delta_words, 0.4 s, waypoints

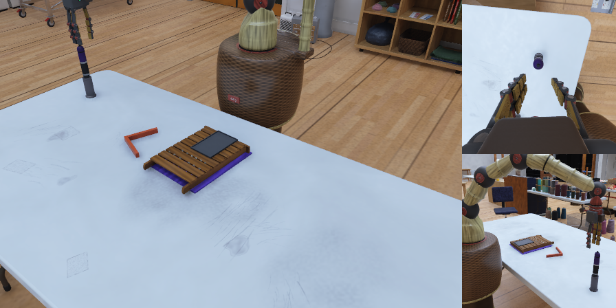R -609 549 1617, 0 100 0, 50 0 87, 60. Base. Camera 828, 0 58 82, 100 0 0

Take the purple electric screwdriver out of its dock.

R left 2 up 1 away 8 ccw 1 B500500500
